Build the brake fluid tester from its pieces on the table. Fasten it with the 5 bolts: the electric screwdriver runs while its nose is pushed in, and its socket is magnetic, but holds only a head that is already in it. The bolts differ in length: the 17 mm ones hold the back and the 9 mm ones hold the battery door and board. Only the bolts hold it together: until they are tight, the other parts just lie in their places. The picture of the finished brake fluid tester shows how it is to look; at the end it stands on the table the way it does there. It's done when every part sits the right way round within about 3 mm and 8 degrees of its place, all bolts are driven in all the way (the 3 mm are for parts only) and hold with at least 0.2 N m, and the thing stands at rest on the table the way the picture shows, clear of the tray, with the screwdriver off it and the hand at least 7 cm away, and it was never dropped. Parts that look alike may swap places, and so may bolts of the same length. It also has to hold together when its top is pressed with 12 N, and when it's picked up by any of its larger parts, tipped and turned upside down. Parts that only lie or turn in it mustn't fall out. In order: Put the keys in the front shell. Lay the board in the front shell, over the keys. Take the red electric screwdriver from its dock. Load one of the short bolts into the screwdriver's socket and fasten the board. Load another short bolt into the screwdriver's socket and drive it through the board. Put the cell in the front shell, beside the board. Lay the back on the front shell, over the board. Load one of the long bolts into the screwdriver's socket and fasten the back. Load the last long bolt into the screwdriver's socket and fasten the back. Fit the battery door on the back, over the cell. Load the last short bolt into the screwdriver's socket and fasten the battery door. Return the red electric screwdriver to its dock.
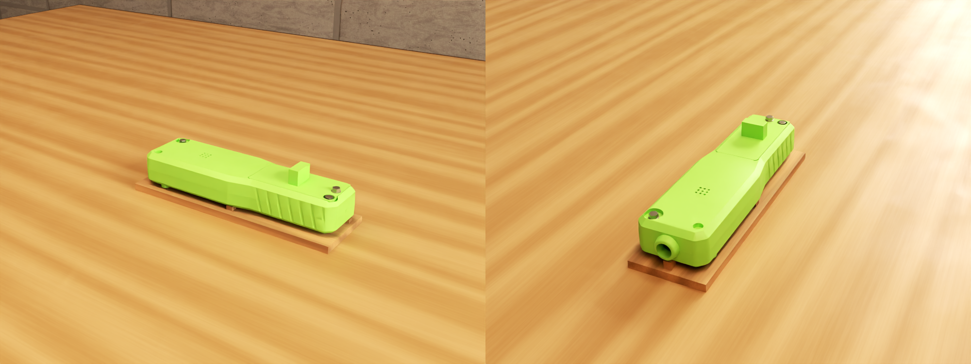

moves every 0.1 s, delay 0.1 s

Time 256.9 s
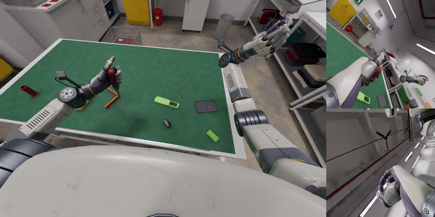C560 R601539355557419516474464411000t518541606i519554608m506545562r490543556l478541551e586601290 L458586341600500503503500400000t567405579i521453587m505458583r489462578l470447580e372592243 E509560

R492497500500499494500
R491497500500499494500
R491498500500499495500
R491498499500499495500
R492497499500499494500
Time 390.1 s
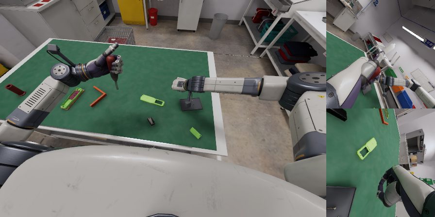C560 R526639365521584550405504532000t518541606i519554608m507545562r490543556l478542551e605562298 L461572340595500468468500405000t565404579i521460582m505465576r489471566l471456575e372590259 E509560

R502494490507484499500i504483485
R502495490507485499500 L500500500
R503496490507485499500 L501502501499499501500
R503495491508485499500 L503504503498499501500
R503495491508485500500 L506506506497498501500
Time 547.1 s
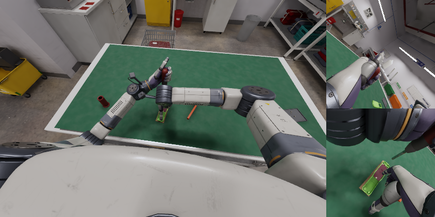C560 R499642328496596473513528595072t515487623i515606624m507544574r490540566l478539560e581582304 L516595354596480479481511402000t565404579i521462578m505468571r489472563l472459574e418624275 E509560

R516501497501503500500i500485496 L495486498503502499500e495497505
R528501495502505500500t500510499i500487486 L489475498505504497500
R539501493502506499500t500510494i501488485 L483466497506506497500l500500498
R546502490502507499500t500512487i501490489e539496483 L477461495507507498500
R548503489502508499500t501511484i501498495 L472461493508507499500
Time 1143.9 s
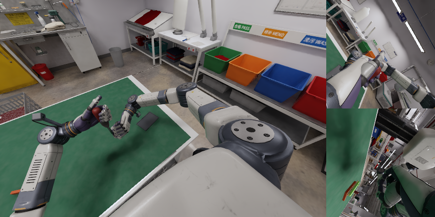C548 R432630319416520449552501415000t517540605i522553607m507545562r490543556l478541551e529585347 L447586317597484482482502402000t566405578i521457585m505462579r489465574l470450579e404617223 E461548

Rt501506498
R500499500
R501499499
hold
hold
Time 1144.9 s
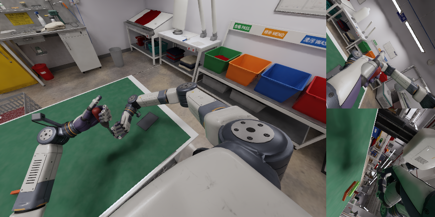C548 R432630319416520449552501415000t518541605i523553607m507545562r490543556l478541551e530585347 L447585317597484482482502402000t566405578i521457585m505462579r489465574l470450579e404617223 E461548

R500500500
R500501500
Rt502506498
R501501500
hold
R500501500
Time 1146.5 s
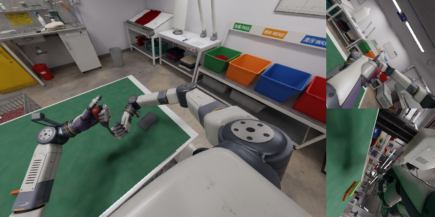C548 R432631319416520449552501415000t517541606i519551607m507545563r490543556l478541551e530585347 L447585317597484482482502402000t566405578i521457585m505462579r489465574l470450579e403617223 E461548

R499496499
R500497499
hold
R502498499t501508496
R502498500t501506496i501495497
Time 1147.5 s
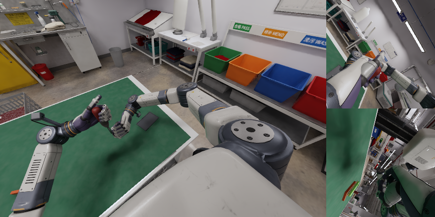C548 R432630319416520449552501415000t518541607i520551608m507544566r490542559l478541553e530585347 L447585317597485482482502402000t567405578i521457585m505462579r489465574l470450579e403617223 E461548

R498499500i500496497
Rt501507496i501495497m500500499l500501500
R499498499r500500499l500501499 Lr500500497
R501498499500499500500t501505497i501497498
R501498499500495500500m500500501r499500500l500499500
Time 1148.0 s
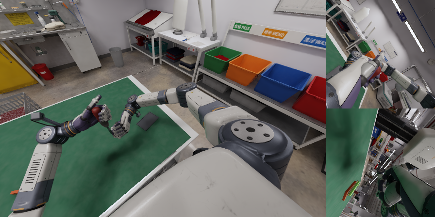C548 R432630319416520449552501415000t518541607i520551608m507544566r490542559l479541553e529585347 L447585317597485482482502402000t567405578i521457585m505462579r489466574l470450579e403617223 E461548

R501498500500491500500t500506497i500496498r500500501
R499499500500488500500t500507496i500495497e476495497
R499499501500488500500m500500499r500500499l500501500
R499498500501491500500t501508495i501494496l500501499
Rt501508496m500501498r500501498
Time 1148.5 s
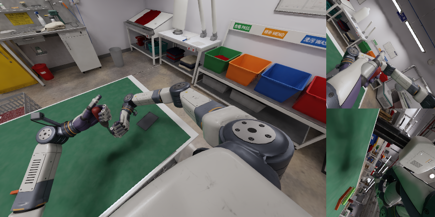C548 R432630319426519436566501425000t517541607i520551608m507544566r490542559l478541553e519584345 L447585317597485482482502402000t567405578i521457585m505462579r489466574l470450579e403617223 E461548

R502499500500504500500
R503499499500510500500t501508496 Lr500500496
R503502499500513499500t500504498i497498498l501500500 Lm500499494l501501499
R501501500500513499500m500499502r500499501l501500501
R500501500500513500500t501505497i499496497r500499502l501499502
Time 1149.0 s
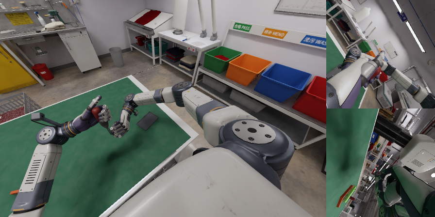C548 R432630319419520445557501418000t517543607i520551608m507545565r490543558l478541553e528584347 L446585317597484482482501402000t566404578i521457585m505463579r489466573l471450579e403617223 E461548

R500500499500514500500t502506497i501495497l500500501 Ll500501499
R500500498500514500500i501494497m500500499r499500500
R500500498500512500500r500501499l500501499
R500500499500508500500t502505497i501496497m500501500r500500499
R501499499m500500501r500500501l501499500 Ll500501499
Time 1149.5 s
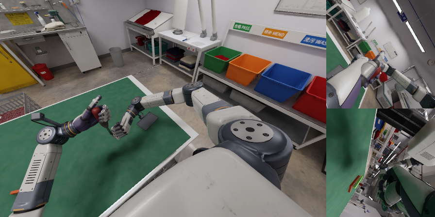C548 R431630319409520465536501407000t516543607i519551608m507544566r490542559l478541553e539585348 L446585317597484482482501402000t566404578i521457585m505463579r489466573l471451579e403617223 E461548

Rm500500502l501499501 Lr500500496
R500500499
Rl500500501
Lm500499494
hold
Rr500499500 Ll500501499
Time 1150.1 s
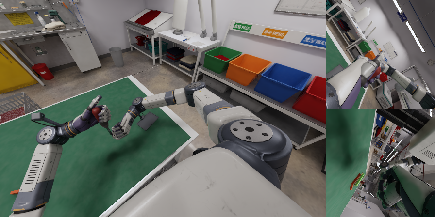C548 R432630319408520466535501406000t517543607i520551608m507544568r490542560l479540555e539585348 L447585317597484482482501402000t566404578i521457585m505463578r489467572l471452578e403617223 E461548

Li500500493
R500501500
hold
R501502500 Lm501499494
hold
Rt501504498i500496498m500500501r500500501 Ll500501499
Rl500500501 L500499500501500500500
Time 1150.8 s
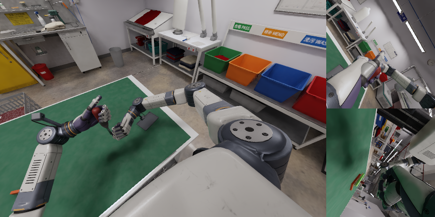C548 R432630319408520466535501406000t517543607i520551608m507544568r490541560l479540555e539585348 L447585317597484482482501402000t566404578i521458584m505463578r489467572l471452578e403617223 E461548

Rt501505497
hold
Rt502505497i501495497m500500499r500500499l500500499
Rt502506497
Rm500500498r500501498l500500498
hold
hold
Rt502505497
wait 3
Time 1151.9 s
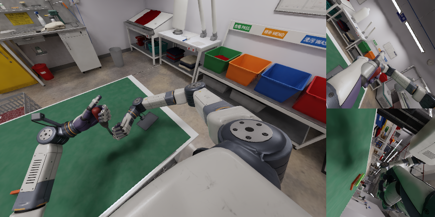C548 R432630319408520466535501406000t517543607i519551608m507544566r490542559l478540553e539585348 L446585317597484482482502402000t566404578i521458584m505463578r489467572l471452578e403617223 E461548

hold
hold
hold
hold
hold
hold
hold
hold
hold
hold
hold
hold
hold
hold
hold
hold
hold
hold
hold
hold
hold
hold
hold
hold
hold
hold
hold
hold
hold
hold
hold
hold
hold
hold
hold
hold
hold
hold
hold
hold
hold
hold
hold
hold
hold
hold
hold
hold
hold
hold
hold
hold
hold
hold
hold
hold
hold
hold
hold
hold
hold
hold
hold
hold
hold
hold
hold
hold
hold
hold
hold
hold
hold
hold
hold
hold
hold
hold
hold
hold
hold
hold
hold
hold
Lm500499494
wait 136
R500500500
R501500500
R503500501
R505500502
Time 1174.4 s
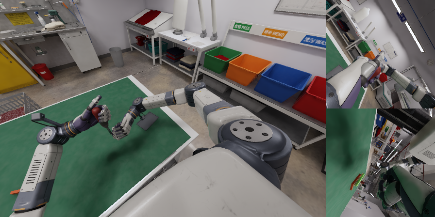C548 R432630320408520466535501406000t517543607i519551608m507544566r490542559l478540553e540585348 L447585317597484482482502402000t566404578i521458584m505464578r489467572l471452578e404617223 E461548

R510499504
R516497506
R523495509
R527493510
R529492510501500500500
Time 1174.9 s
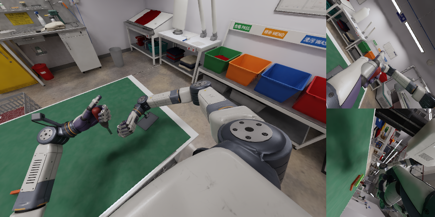C548 R440629323408520466535501406000t517543607i519551608m507544566r490542559l478540553e545584348 L447585317597484482482502402000t566404578i521458584m505464578r489467572l471452578e404617223 E461548

R529492510501501499500e527486501
R525492508502504497500t502501502i500499503l501500501
R520493506503508494500t498480516i496520516m500499503r500499503l501500502
R514494503503511491500t498456518i495547517m499500506r500499505l501498503
R510493502504513489500t498454511i497547509m499500506r500500504l500499505
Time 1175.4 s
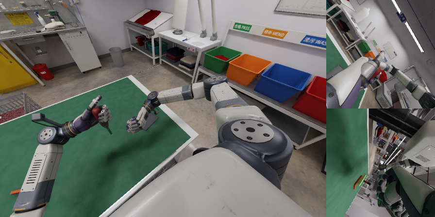C548 R453625327407529477525503403022t515522623i515575625m506543570r490541562l479540555e562575348 L446585317597484482482502402000t566404578i521458584m505464578r489467572l471452578e404617223 E461548

R509493501504514488500t500469501m500500505r500500502
R510493501503515488500t500484497i500512497r500500502
R510493501503515488500i500505499
R510493502502515488500
R509493502502514488500r500499501 L501500499
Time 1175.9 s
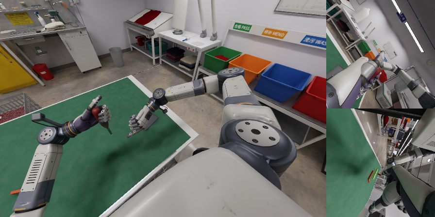C548 R458623329413549503500506400071t515488623i515605624m506543574r490541565l479539559e573565347 L446585317597484482482502402000t566404578i521458584m505464578r489467572l471452578e404617223 E461548

R508493502501514487500
R507493502500514487500 L501501494500496501500
R507493501500515488500 L500503488500492501500
R507493501500515488500e497469502 L500506480500487501500
R507493501499515487500 L499508475500483500500e502510450
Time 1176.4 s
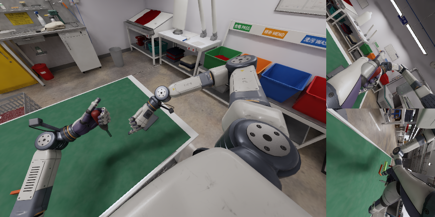C548 R463621331429566524475509404070t515488623i515604624m506543574r490540566l479539559e575553347 L447588313598484492492502400000t566404578i521458584m505464578r489467572l471452578e404621213 E461548

R508493501498514487500 L500509472500481500500
R508495501497514487500e495477500 L501510472500481500500
R505494503497515488500e491479501 L501506472501481501500
R502499502496516488500e486485503 L502508471500481501500
R495502501496515488500e479489506 L502507471500481500500
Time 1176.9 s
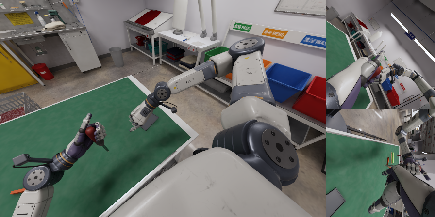C548 R466618333453581536454513412070t515488623i515604624m506543574r490540566l479539559e571540348 L447592300595485526527502404000t566404578i521458584m505464578r489467572l471452578e408624185 E461548

R489506500495515488500e471494509 L502508472500482500500m500499494
R484509500495515488500e467499510 L501506479500485500500e515494461
R482511500494516489500 L501504486500490501500
R481512500494516489500 L501502493500494501500r500500497
R481510501493515490500 L500500497
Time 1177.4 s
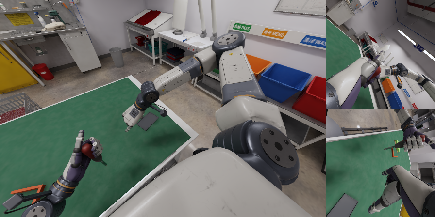C548 R460623333482591537435517426070t515488623i515604624m506543574r490540566l479539559e554539352 L447594291587485547548503413000t566404578i521458584m505464578r489467572l471452578e414621167 E461548

R482512500493514490500 L500500499500500500500
R483511500493514490500 Lr500500496
R483511501492515490500 Li501500494l500501499
R484512501491515491500
R484512501491515492500
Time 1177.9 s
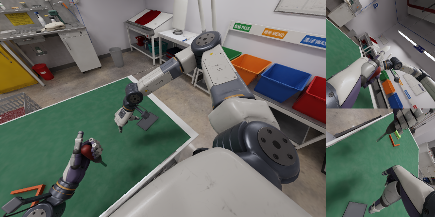C548 R452630333507597525421521443070t515488623i515604624m506543574r490540566l479539559e537540353 L447594291587484548548503413000t566404578i521458584m505464577r489467572l471453578e415622166 E461548

R483512502492515492500
R483512502491514492500 Li500500493
R483512502490514493500
R482511502490515494500
R483512502490515494500e478511496
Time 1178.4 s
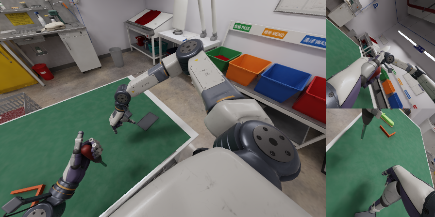C548 R444635333523597506412524459070t515488623i515604624m506543574r490540566l479539559e527545353 L447594291587484547548503413000t566404578i521458584m505464577r489467571l471453578e415622166 E461548

R484512502490514494500 Le498498500
R484512503489514495500
R484511502489514496500
R487513502490514496500
R488509502492512497500 Lm500499494
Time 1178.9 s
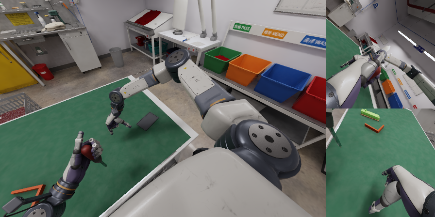C548 R435642333531592478406527480070t515488623i515604624m506543574r490540566l479539559e515554350 L447595291587484547548502413000t566404578i521458584m505464577r489467571l471453578e415622166 E461548

R492507501494508498500
R495504500497504499500
hold
R500500500
R501500501500500500500
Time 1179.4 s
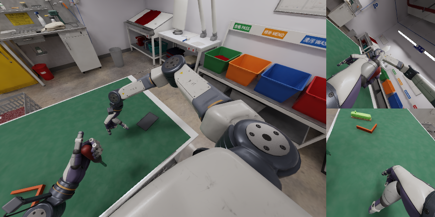C548 R433644333531590470405528485070t515488623i515604624m506543574r490540566l479539559e514557350 L447595291587484547548503413000t566404578i521458584m505464577r489467571l471453578e415622166 E461548

hold
R500500500
hold
B500501500
B500505500
B500512500
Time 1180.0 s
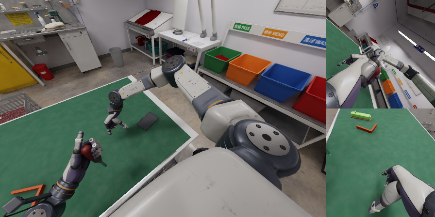C548 R433644333531590470405528485070t515488623i515604624m506543574r490540566l479539559e513557349 L447595291587485547548502413000t566404578i521458584m505464577r489467571l471453578e415622166 E461548

B500521500
R499500498500500500500 B500530500
L498500498 B500538500
B500544501
B500551501
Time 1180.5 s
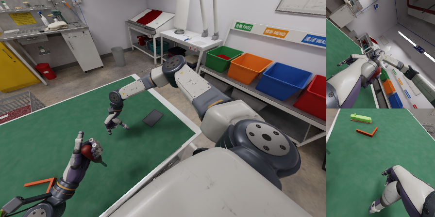C548 R433644333531590470405528485070t515488623i515604624m506543574r490540566l479539559e514557350 L447595291587485547548503413000t566404578i521458584m505464577r489467571l471453578e415622166 E461548

B500556500
B500561500
B500565500
B501569501
B501572501
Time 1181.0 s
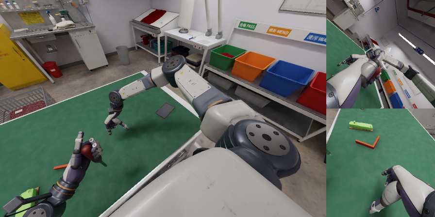C548 R433644333531590470405528485070t515488623i515604624m506543574r490540566l479539559e513557350 L447595291587485547548503413000t566404578i521458584m505464577r489467571l471453578e415622166 E461548

R499500500 B500574501
B500574500
B500573500
B500572500
B501569501
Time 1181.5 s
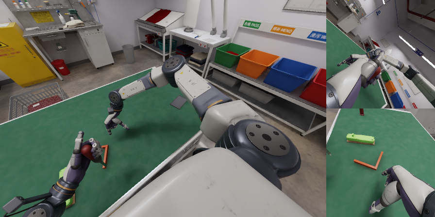C548 R433644333531590470405528485070t515488623i515604624m506543574r490540566l479539559e514557350 L447595291587484547548503413000t566404578i521458584m505464577r489467571l471453578e415622167 E461548

Ll500501499 B501567501
B500563500
B500559500
B500553500
R501500501 B500547500
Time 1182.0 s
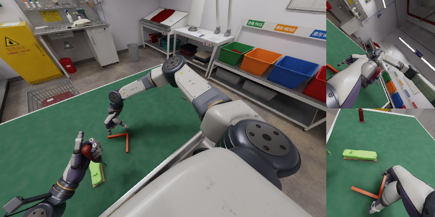C548 R433644333531590470405528485070t515488623i515604624m506543574r490540566l479539559e514557350 L447595291587484547548503413000t566404578i521458584m505464577r489467571l471453578e415622167 E461548

B501538500
B500531501
B500524501
B500516500
B500508500
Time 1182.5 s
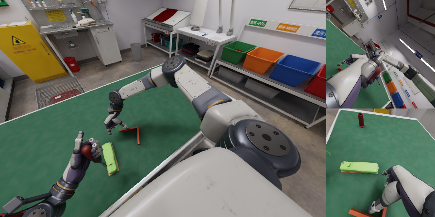C548 R433644333531590470405528485070t515488623i515604624m506543574r490540566l479539559e514557350 L447595291587484547548503413000t566404578i521458584m505464577r489467571l471453578e416622167 E461548

hold
hold
hold
hold
hold
